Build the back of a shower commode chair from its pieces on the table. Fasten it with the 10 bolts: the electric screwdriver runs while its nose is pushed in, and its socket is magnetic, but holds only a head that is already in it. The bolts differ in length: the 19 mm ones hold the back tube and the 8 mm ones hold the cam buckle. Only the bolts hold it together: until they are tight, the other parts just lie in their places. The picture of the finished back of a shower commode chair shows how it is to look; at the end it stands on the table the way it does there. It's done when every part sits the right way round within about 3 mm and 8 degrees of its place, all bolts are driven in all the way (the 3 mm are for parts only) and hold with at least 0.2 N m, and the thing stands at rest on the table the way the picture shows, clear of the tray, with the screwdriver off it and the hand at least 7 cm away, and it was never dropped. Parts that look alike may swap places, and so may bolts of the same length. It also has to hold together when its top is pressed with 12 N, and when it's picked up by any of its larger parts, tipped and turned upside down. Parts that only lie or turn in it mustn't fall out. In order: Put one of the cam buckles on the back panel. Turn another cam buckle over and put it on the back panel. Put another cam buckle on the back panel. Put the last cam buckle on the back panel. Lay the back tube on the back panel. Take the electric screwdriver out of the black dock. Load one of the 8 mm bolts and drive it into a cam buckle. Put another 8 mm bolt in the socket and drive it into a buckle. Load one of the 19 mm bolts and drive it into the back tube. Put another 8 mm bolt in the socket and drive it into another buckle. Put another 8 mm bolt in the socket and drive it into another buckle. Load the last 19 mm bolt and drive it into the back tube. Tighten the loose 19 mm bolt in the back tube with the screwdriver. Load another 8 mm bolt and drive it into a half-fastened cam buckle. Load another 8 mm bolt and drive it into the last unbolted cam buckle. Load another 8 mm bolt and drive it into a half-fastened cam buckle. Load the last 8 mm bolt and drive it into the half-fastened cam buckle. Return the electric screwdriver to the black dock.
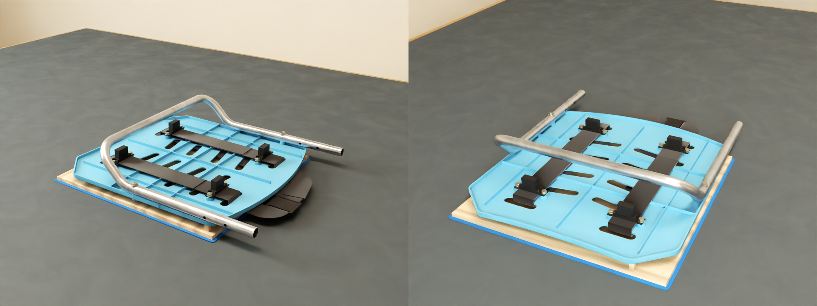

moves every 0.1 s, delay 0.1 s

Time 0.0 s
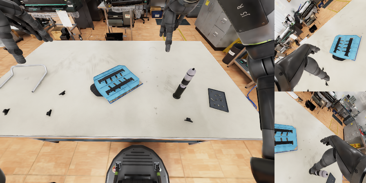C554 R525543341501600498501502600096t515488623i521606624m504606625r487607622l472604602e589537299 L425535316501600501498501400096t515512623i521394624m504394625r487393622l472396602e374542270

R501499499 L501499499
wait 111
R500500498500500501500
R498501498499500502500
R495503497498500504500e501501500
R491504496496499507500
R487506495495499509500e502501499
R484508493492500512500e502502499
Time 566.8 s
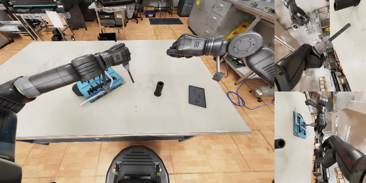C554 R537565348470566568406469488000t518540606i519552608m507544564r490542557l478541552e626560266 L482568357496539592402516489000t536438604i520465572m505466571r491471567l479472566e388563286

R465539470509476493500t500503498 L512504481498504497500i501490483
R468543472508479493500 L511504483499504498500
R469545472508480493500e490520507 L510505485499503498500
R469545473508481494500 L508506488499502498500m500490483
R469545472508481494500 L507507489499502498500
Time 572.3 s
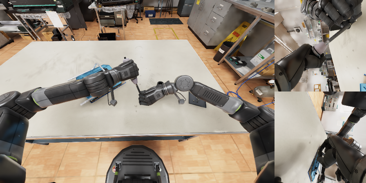C554 R504609320438559552436501423000t519541607i519552608m507545563r490543556l478542551e612582275 L492583346508548587403523497000t536438604i520465572m506466571r491471567l479472566e391573286

R499496500501500500500 L503506496m499489485
L502503496500500500500
Rt500520485
L501501498r498486488
Lm500489484
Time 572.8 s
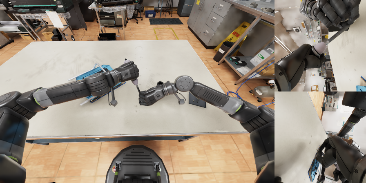C554 R504609320438559552436502423000t520541607i519553608m507545563r490543556l478542551e612582275 L493585346509549587403524497000t535438604i520465572m505466571r491471567l479472566e391574286

hold
hold
hold
Ri504482485
R499497501t501516489i504485489 L501499496
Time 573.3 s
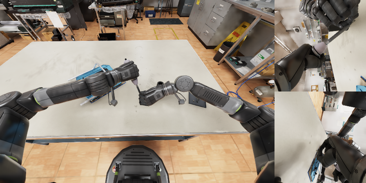C554 R504609320438559552436502423000t520543606i519550607m507545563r490543556l478542551e612582275 L493585347509549587403524497000t535438604i520465572m505466571r491471567l479472566e391574286

Rt500510493i502491493m499500502r500499502l501499502 L500495498m501489484
Rt498499498i500502498m499498507r500498506l500499503 L499491499r499486487
Rt498493501i499508501m500499506r500498508l501497506 L499488499501500500500
Rl501498506 L498487498502499500500
Rt498494502m500500502r500499504l500499504 L497486498502497501500
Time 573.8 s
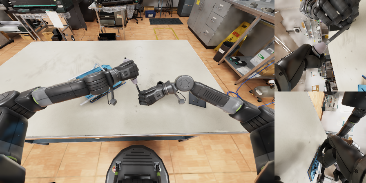C554 R504608320438559552436502423000t519542605i519553606m506544568r490541562l479540555e612582275 L492583347509548587403523497000t536438604i520465572m506466571r491471567l479472566e391572286

Rm500500502r500500502l500500502 L495486498502496502500
Rt500499500m500500502r500500501 L494486499500493503500
Rm500500502 L492485499499491504500
Rm500500502 L491483499498487506500e511484514
Rm500500502 L489481498497484507500
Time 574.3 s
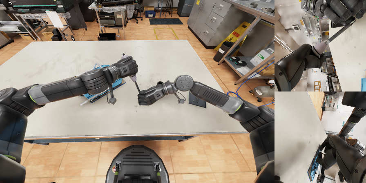C554 R504608320438559552436501423000t518536607i518558608m507544572r490540566l479539559e612582275 L489577347498546589403519488000t536438604i520465572m506466571r491471567l479472566e392569289

R500499499m500500502 L488480497497482507500m500489484
L488480496497482507500r498486487
L490482494498484507500
L493485494499487506500
L496491495499492503500
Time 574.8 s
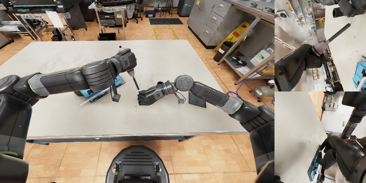C554 R504608320438559552436501423000t518536606i518558608m507544574r490540566l479539559e612582275 L483569345470547583408507463000t536438604i520465572m506466571r491471567l479472566e401561296

hold
hold
L500498499500499500500m499489484
hold
hold
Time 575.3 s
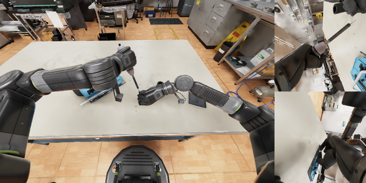C554 R504608320438559552436501423000t518536606i518558608m507544574r490540566l479539559e612582275 L482567344465547581409505458000t536438604i520465572m505466571r491471567l479472566e402560297

hold
hold
hold
hold
hold
Lm500490484
hold
hold
hold
hold
hold
hold
hold
Lm501490484
hold
hold
hold
hold
hold
Lm500490484
hold
hold
hold
hold
hold
Lm499490484
hold
hold
hold
hold
hold
hold
Lm500490484
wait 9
Lm501490484
hold
hold
hold
hold
Lm500490484r498486488
Li502490482
hold
hold
hold
hold
hold
hold
Lm499490484
hold
hold
Lr499486487
hold
hold
hold
hold
Lm500490484
hold
Li501490483
hold
Ll499487482
hold
L494497504
L487494513500499501500
R505495499499499498500 L476491525501497502500
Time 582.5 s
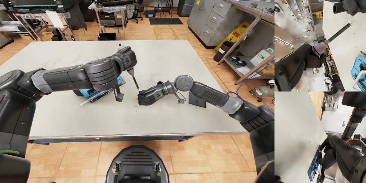C554 R504608320438559552436501423000t518536606i518558608m507544574r490540566l479539559e612582275 L482567345464546581410505457000t535438604i519465572m505466571r491471567l479471566e402560297

R514488500498498496500 L467487535501495503500m501490483r498486488
R526477502496498494500 L461486541501494504500e482489489
R535469502495497491500 L459484544502494504500l499488481
R542466502493496489500 L459485541502493504500
R546468502493496488500e511471500 L457485538502493505500
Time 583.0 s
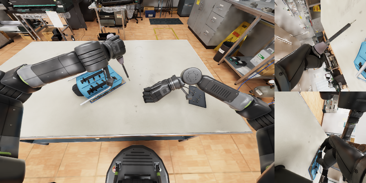C554 R512601321441565548439502421000t518536606i518558608m507544574r490540566l479539559e615576275 L467562361456542579413501451000t535438604i519465572m506466571r491471567l479472566e395557293

R550473503491496487500 L452487532503491506500r498486487
R551481503491495486500 L447490523503490507500i502490483m500490484e486494488
R553488504490494485500 L444493516504488508500
R554493505491494485500 L442496512504488509500
R555497508490495485500 L442502512504488509500
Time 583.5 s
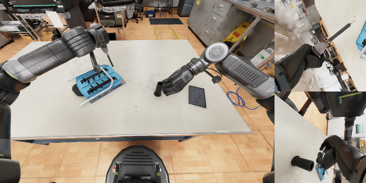C554 R536592322453582534446504416000t518536606i518558608m507544574r490540566l479539559e619565274 L443557376440533573422495438000t536438604i520465572m506466571r491471567l479472566e389554288

R554499512491495485500 L442506514503488509500
R553502515491495485500e493488512 L443510518503488508500e491504491
R551508518491495485500 L445514521503488508500
R548517519492495486500e489489516 L448516524504489507500m499489484
R543527519492496487500e488487516 L450518526503490507500
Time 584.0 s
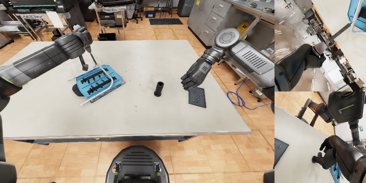C554 R564593328473595516454502411000t518536606i518558608m507544574r490540566l479539559e617559278 L413562384422518560438488422000t536438604i520465572m506466571r491471567l479472566e383557282

R539534519494496488500e486488517 L458521523503492505500
R537539519494497489500e483492519 L470523516502495504500
R534540519495497490500 L486523507501498502500
R533542519495497490500 L495519502
R525536515496497492500 L500512500
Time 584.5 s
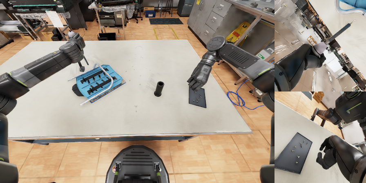C554 R583609336488599504459499409000t518536606i518558608m507544574r490540566l479539559e609557286 L398572392415509552447487416000t536438604i520465572m505466571r491471567l479472566e385562283

R515528508 Lm500489484
R506516502
R501508499 L500497498500500499500
hold
hold
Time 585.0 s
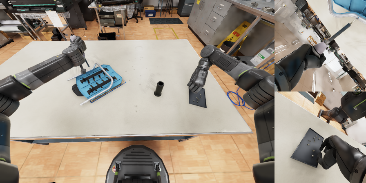C554 R588619339494600501461499408000t518536606i518558608m507544574r490540566l479539559e605560289 L398574392415509552447487416000t536438604i520465572m505466571r491471567l479472566e385562282

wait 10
Lm501489485
Lr499486488l498488481
hold
L501500499
L501501498
L501502498m500489484
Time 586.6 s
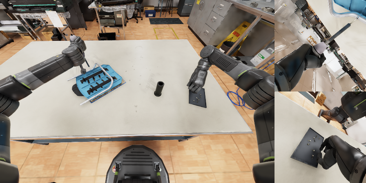C554 R588619339494600501461499408000t518536606i518558608m507544574r490540566l479539559e605560289 L398574392415509552447487416000t536438604i520465572m506466571r492470567l479472566e385563282

L500500499l499488480
L500499500
L500498501
L499498499m499489484r498486488
L498498497
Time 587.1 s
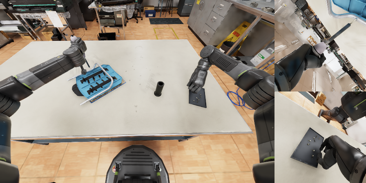C554 R588619339494600501461499408000t518536606i518558608m507544574r490540566l479539559e605560289 L398576393415509552447487416000t536438604i520465572m506466571r492471567l479472565e385563283

L499498496
hold
L502498499
L503498500
L502498501
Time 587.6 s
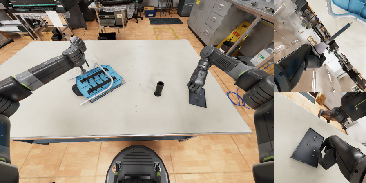C554 R588619339494600501461499408000t518536606i518558608m507544574r490540566l479539559e605560289 L398576392415509552447487416000t536438604i520465572m505466571r491471567l479472565e385563282

Ll500487481
L499499500
L498499498
Le500497500
L499498497
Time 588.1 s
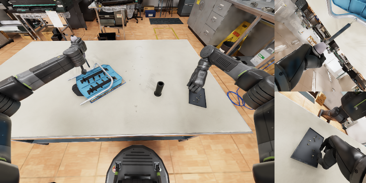C554 R588620339494600501461499408000t518536606i518558608m507544574r490540566l479539559e605560289 L398576392415509552447487416000t536438604i520465572m505466571r491470567l479472566e385563282

Lm500489485l499488481
L501498498
L502499499
hold
L501498499l499488481
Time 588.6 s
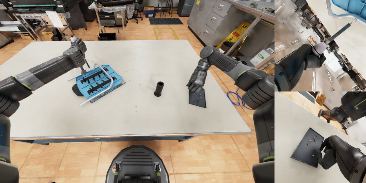C554 R588620340494600501461499408000t518536606i518558608m507544574r490540566l479539559e605560290 L398576392415509552447487416000t536438604i520465572m505466571r491470567l479472566e385563282

hold
Lr498486487
hold
L500498499
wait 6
Lm501489484r498486488
hold
Ll498488481
hold
L500500498m500489484
L500501498
L500502498
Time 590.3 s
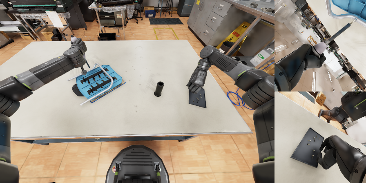C554 R588620340494600501461499408000t518536606i518558608m507544574r490540566l479539559e605560290 L398576392415509552447487416000t536438604i520465572m506466571r491471567l479472565e385563282

L500502498l499488481
L500503498
L500503498
hold
L501500499m499489484
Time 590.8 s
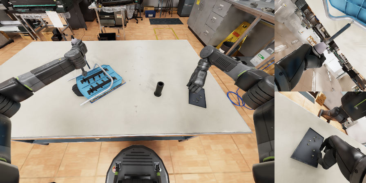C554 R588620340494600501461499408000t518536606i518558608m507544574r490540566l479539559e605560290 L398579392415509552447487416000t536438604i520465572m506466571r491471567l479472565e385564282

hold
Ll500487481
Lr499486488
hold
hold
hold
Ll499488481
Lm500489484
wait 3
Ll499488481
hold
hold
L499499499
hold
L500498498
L502498498
L503498500r498486487
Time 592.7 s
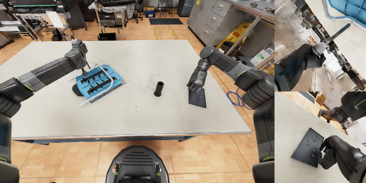C554 R588620340494600501461499408000t518536606i518558608m507544574r490540566l479539559e605560290 L398579392415510552447487416000t536438604i520465572m505466571r491470567l479472566e385564282

L503498502
L501498502m501489484
L498498502r498486488
L497499500
L497499498
